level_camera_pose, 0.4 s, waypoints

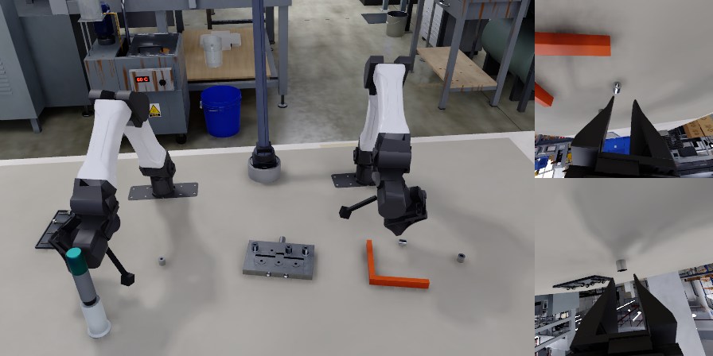R -452 809 796, -73 66 19, -26 -1 -97, 31. L 309 795 902, 51 85 9, 18 -21 96, 31. Camera 847, -1 58 81, 100 1 0
R387702449427566519474499403031 L577699476551585509518479596031

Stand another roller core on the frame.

L578699476568574495519490598031
